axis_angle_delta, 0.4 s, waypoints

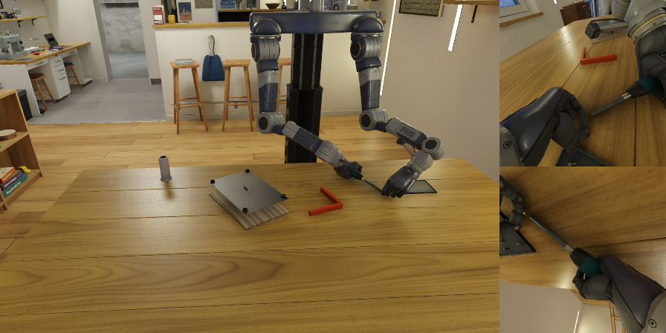R 306 162 43, -58 82 -2, -5 -6 -100, 0, tips 35 64 103, 20 38 68, 5 36 68, -9 32 65, -22 30 63. L 467 216 -4, -30 -27 -92, -66 75 -1, 0, tips 18 -40 106, 19 -52 108, 7 -45 63, -10 -43 56, -22 -42 51. Base. Camera 1568 -334 677, -90 3 -44, 4 100 -2

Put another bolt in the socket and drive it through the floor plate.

right position: -0.2 -0.4 0.0; rotation: -0.14 -0.35 -0.93 0.1; thumb: -0.1 0.1 -0.1; index: 0.1 0.6 -1.1; middle: 0.1 0.7 -1.1; ring: -0.2 1.0 -1.4; little: -0.1 1.0 -1.6
left position: -0.2 -0.1 -0.3; rotation: 0.23 0.56 -0.80 0.4; thumb: 0.4 -1.8 -1.1; index: 0.4 1.6 -1.2; middle: 0.0 0.1 0.1; ring: 0.0 0.0 0.0; little: 0.1 0.0 0.1
base: 0.0 0.1 0.0
